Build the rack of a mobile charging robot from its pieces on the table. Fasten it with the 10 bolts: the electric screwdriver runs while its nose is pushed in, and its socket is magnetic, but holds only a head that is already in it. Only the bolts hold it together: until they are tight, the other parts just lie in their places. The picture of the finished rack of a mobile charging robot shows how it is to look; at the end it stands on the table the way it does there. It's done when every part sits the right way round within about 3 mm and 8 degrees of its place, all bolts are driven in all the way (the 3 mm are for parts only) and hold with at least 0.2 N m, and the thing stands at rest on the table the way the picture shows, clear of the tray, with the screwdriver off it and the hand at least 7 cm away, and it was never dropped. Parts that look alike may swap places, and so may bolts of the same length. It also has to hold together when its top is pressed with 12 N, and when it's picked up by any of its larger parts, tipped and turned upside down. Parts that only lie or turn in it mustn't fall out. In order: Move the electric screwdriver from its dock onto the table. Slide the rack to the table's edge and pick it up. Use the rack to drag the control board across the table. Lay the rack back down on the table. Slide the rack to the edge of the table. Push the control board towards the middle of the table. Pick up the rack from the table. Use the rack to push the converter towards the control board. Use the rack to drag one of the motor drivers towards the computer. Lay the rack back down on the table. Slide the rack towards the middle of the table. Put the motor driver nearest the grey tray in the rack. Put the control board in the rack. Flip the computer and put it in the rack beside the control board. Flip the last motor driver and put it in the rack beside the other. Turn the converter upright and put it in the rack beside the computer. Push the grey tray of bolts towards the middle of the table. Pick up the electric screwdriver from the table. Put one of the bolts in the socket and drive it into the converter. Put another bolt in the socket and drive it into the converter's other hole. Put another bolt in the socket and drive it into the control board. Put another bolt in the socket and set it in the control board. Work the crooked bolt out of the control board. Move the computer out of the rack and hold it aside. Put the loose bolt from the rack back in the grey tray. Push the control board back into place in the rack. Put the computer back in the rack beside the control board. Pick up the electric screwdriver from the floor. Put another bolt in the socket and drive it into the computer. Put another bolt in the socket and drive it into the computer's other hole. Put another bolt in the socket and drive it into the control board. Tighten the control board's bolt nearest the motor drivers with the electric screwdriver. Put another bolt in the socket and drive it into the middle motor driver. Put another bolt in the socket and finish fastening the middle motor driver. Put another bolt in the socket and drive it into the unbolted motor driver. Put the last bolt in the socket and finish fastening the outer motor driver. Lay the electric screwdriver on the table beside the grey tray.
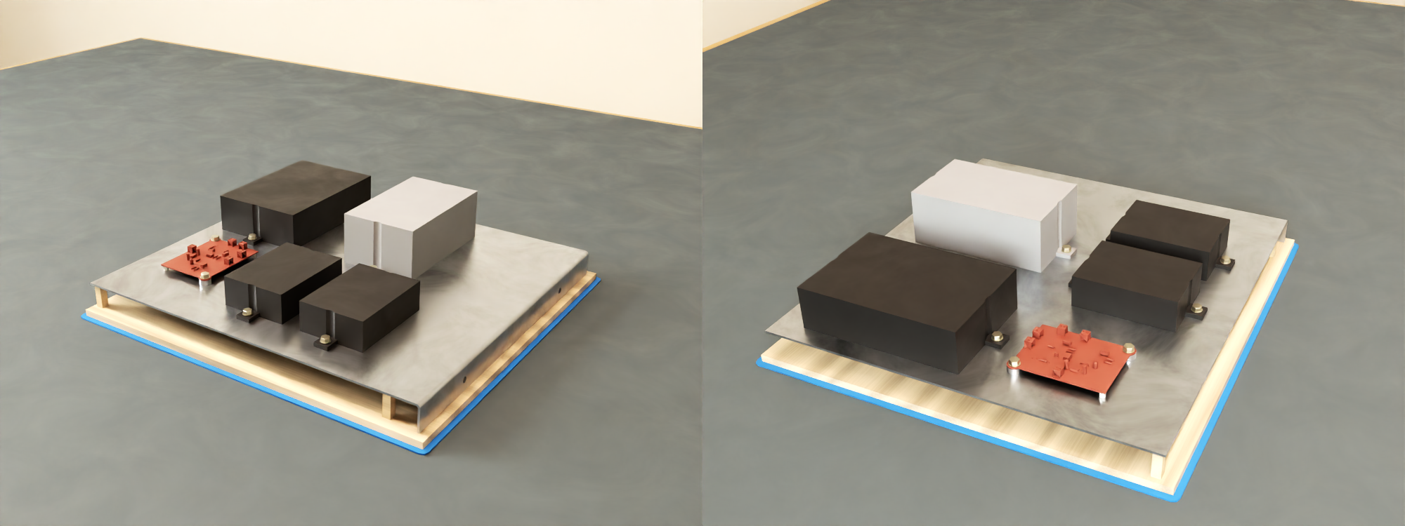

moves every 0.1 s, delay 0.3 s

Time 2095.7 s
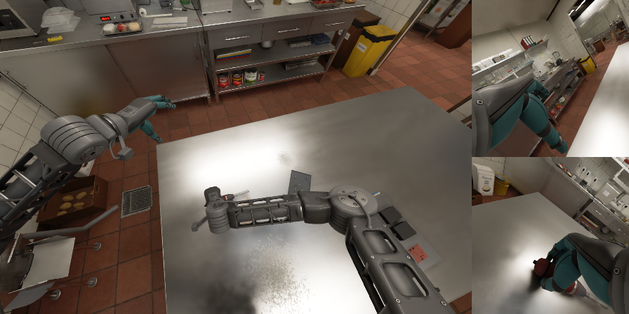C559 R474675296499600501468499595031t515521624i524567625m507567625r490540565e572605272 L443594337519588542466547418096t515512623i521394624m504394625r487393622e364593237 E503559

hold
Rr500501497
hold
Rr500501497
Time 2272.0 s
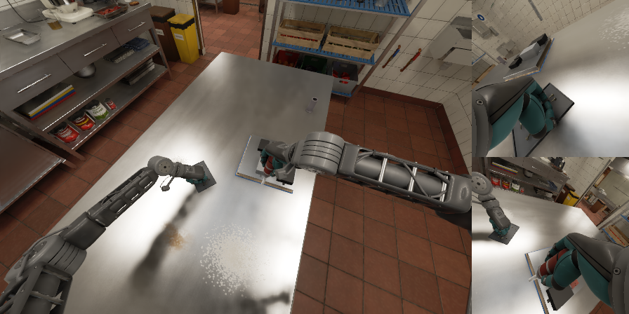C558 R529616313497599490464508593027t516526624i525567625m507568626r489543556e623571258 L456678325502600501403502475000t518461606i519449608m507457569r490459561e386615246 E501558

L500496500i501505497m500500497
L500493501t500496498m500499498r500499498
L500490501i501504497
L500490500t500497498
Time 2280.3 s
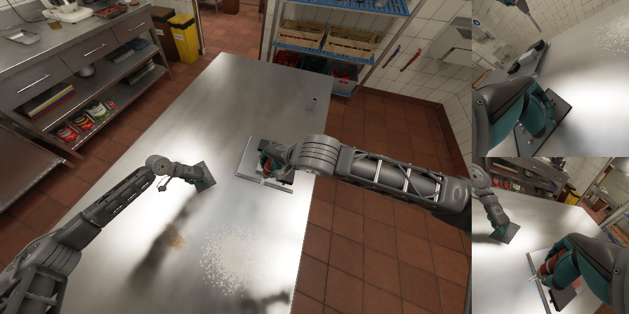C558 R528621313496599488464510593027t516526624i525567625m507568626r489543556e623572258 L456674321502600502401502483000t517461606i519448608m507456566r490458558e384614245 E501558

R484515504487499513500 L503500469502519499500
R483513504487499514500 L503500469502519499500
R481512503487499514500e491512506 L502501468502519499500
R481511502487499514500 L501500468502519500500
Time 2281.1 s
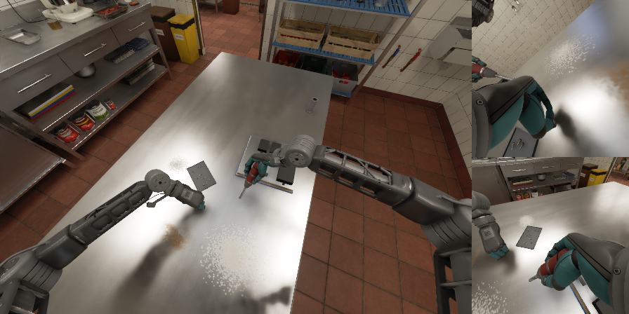C558 R514638314466582455454527585027t515526624i525567625m507568626r489543556e617585261 L458674295506600508407503536000t517461606i519448608m507456566r490458558e378612237 E501558

R477517499487499514500 L501502475502516500500
R477517498486499513500 L501505483501511500500
R476518497486498513500 L501508491500506500500
R475518498487499513500 L500510496e500500501
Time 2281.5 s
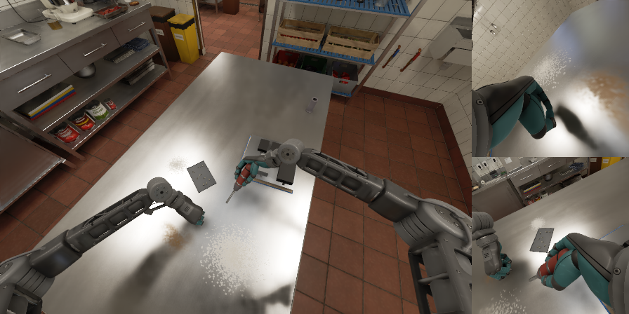C558 R505644313452564440447533578027t515526624i525567625m507568626r489543556e610594264 L459674283510599510420502560000t517461606i519448608m507456566r490458558e376611235 E501558

R475523496489499512500 L500508499
R476527495491499510500e472524500
R479528493493499507500
R483526492496500503500
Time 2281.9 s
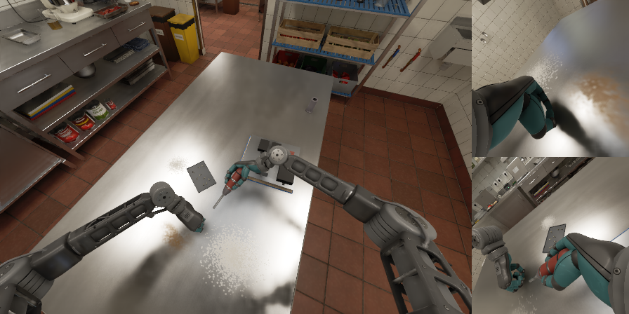C558 R494650312444542429439537570027t515526624i525567625m507568626r489543556e600606265 L460678279511599509425502566000t517461606i519448608m507456566r490458558e376612234 E501558

R486521490
R488516489
R492510492
R496504496
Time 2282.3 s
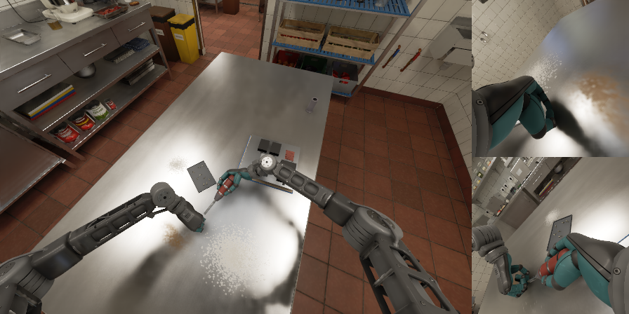C558 R486661309442531425435537566027t515526624i524567625m507568626r489543556e590614264 L460678279511599509425502566000t517461606i519448608m507456566r490458558e376611234 E501558

hold
hold
hold
hold
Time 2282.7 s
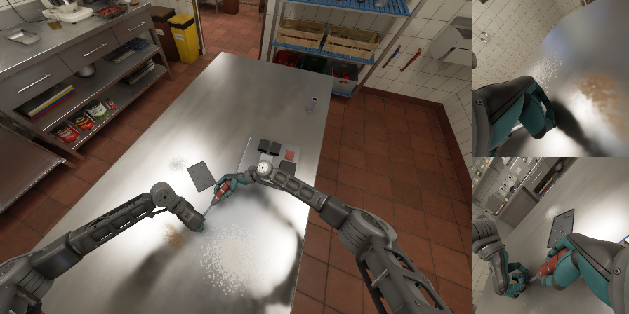C558 R483665306442531425435537566027t515526624i524567625m507568626r489543556e588617263 L460678279511599509425502566000t517461606i519448608m507456566r490458558e376611234 E501558

R500499501i497483494
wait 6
Rt505531488
hold
hold
Rt505530489
hold
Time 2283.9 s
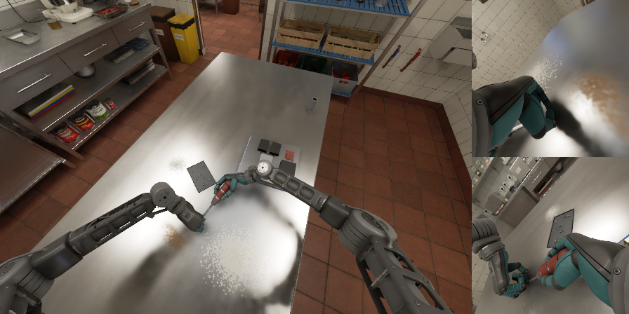C558 R483665306442531425435537566027t515526624i524567625m507568626r489543556e588617263 L460678279511599509425502566000t517461606i519448608m507456566r490458558e376611234 E501558

hold
hold
hold
hold
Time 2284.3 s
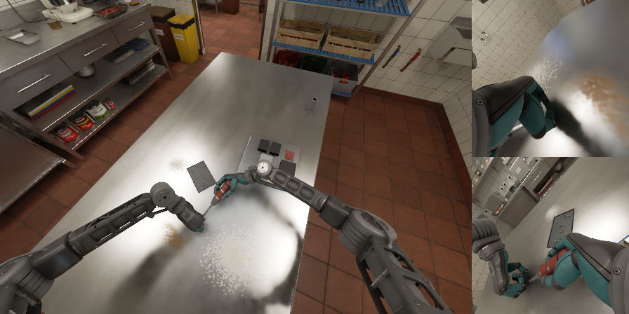C558 R483665306442531425435537566027t516526624i524567625m507568626r489543556e588617263 L460678279511599509425502566000t517461606i519448608m507456566r490458558e376611234 E501558

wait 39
R498500499
R495501496
R493502494
R493502494
R496501497
hold
Rt504531489
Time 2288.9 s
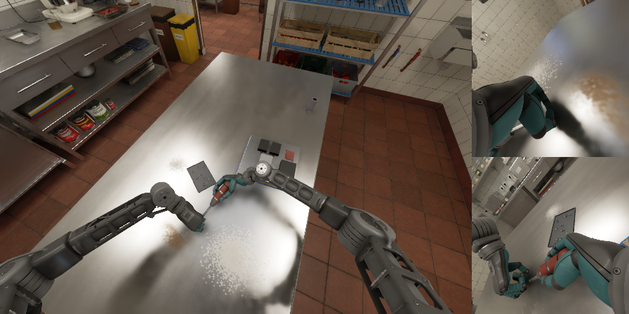C558 R482666304442531425435537566027t516526624i524567625m507568626r489543556e587618263 L460678279511599509425502566000t517461606i519448608m507456566r490458558e376611234 E501558

hold
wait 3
L500499500t500496498i501505498
Lt500494497i501506497m500500499r500499499
Li501506496m500499498
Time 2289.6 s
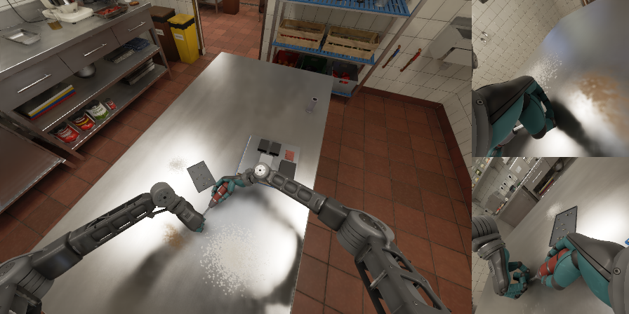C558 R481666303442531425435537566027t515526624i524567625m507568626r489543556e587618263 L460678279511599509425502566000t517461606i519448608m507456566r490458558e376611234 E501558

L500501501t500493496r500499498
Li501507496
L500500500m500500499
L500499500
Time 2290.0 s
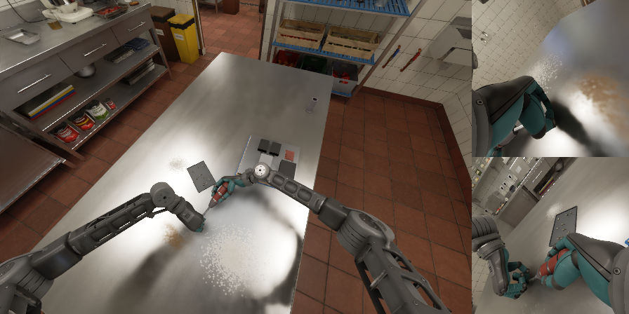C558 R481666303442531425435537566027t515526624i524567625m507568626r489543556e587618263 L460678279511599509425502566000t517461606i519449608m507456565r490457558e376611234 E501558

hold
L500501501
hold
L500499500
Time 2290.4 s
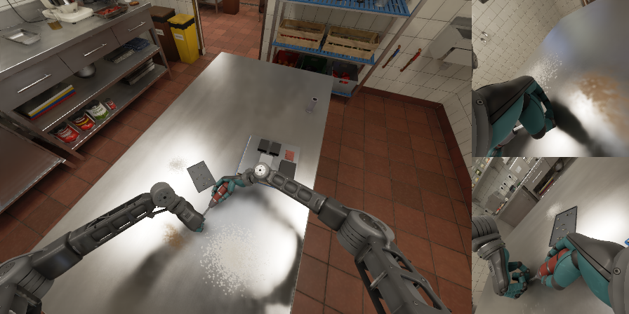C558 R481666303442531425435537566027t515526624i524567625m507568626r489543556e587618263 L460678279511599509425502566000t516461606i519449609m507455563r490457556e376611234 E501558

R499499499
R497499498
R497499497
R497500497 L500500500501500499500
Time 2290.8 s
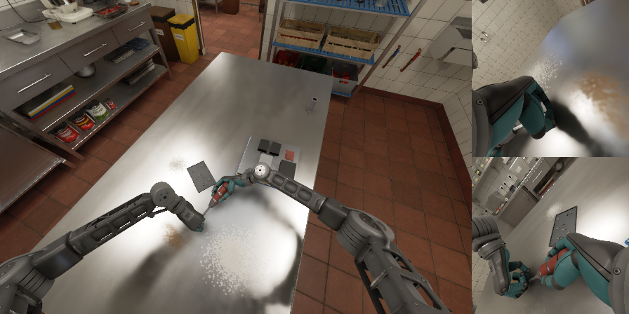C558 R481666303442531425435537566027t515526624i524567625m507568626r489543556e587618263 L460678279511599509425502566000t516461606i519449609m507455563r490457556e376611234 E501558

R497500497 L500500501503500498500
R496500496 L500499501505500496500
R496500496 L499499501507500494500i502507495
R496500495 L500499500508500493500t501494497
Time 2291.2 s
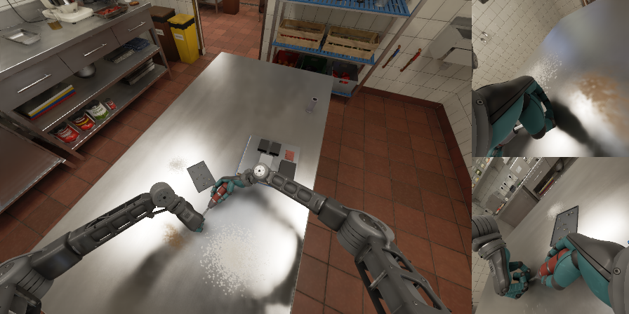C558 R480666303442531425435537566027t515526624i524567625m507568625r489543556e587618263 L460678279511599510425502566000t516461606i519449609m507455563r490457556e376611234 E501558

R495500494 L500498500508500493500
R494500494 L501499500508500493500
R494500495 L501499501505500495500t500494497
R494500494i497484495 Li497504497
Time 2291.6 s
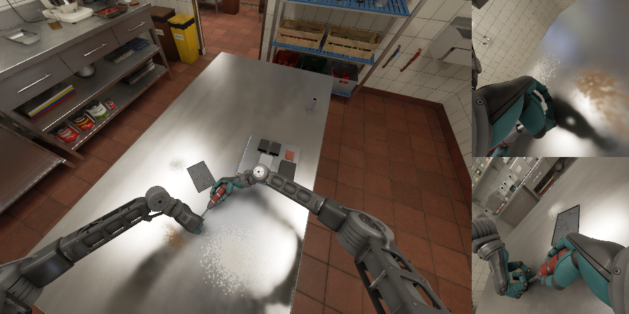C558 R479666301442531425435537566027t515526624i524567625m507568625r489543556e587618262 L459678279518597518425502566000t518460606i523449609m507455563r490457556e373609230 E501558

hold
hold
Li501506497
Rt506531489 Lt501494498i501505497
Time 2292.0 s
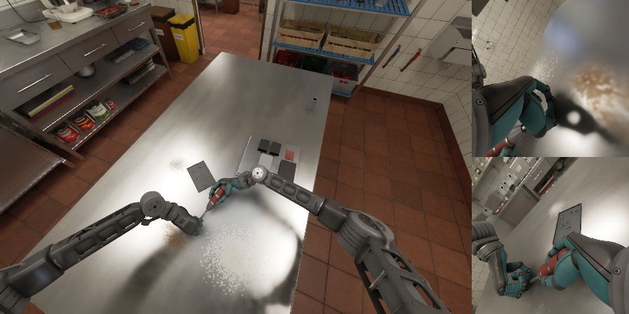C558 R478666300442532425435537566027t514526624i524567625m507568625r489543556e587618262 L459678279524594524425502566000t518459606i522450607m507455563r490457556e371608227 E501558

hold
hold
hold
hold
R498500497
